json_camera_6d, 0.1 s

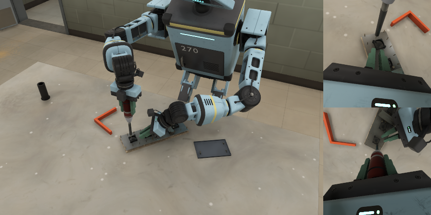R -137 9 1108, 1 77 64, 91 26 -32, 36. L -84 121 1207, -73 49 48, 8 -64 77, 11. Base. Camera 921, 0 -77 -64
{"right": {"position": [-0.137, 0.009, 1.108], "rotation": [0.410, -0.582, 0.702, 0.912, 0.256, -0.320], "gripper": 0.036}, "left": {"position": [-0.084, 0.121, 1.207], "rotation": [-0.677, -0.598, -0.429, 0.078, -0.638, 0.766], "gripper": 0.011}, "base": [0.000, 0.000, 0.000]}

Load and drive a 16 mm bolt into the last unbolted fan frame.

{"right": {"position": [-0.139, 0.013, 1.109], "rotation": [0.404, -0.581, 0.707, 0.915, 0.264, -0.306], "gripper": 0.027}, "left": {"position": [-0.089, 0.124, 1.209], "rotation": [-0.675, -0.599, -0.430, 0.074, -0.635, 0.769], "gripper": 0.011}, "base": [0.000, 0.000, 0.000]}
